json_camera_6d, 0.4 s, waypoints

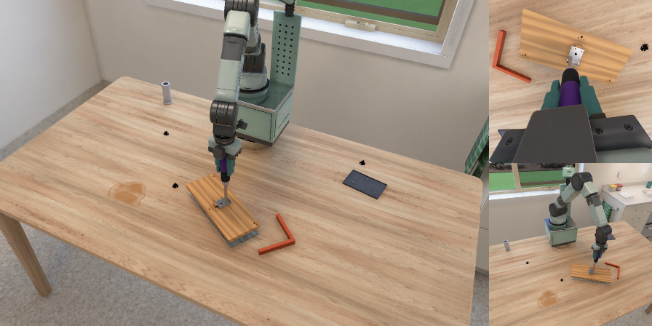R -63 20 1395, -2 75 66, -88 -32 35, 30. Camera 1160, 1 -75 -66
{"arm": {"position": [-0.063, 0.020, 1.395], "rotation": [-0.473, 0.572, -0.670, -0.881, -0.322, 0.347], "gripper": 0.030}}

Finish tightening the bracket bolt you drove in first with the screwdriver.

{"arm": {"position": [-0.063, 0.023, 1.397], "rotation": [-0.472, 0.571, -0.671, -0.881, -0.322, 0.346], "gripper": 0.000}}
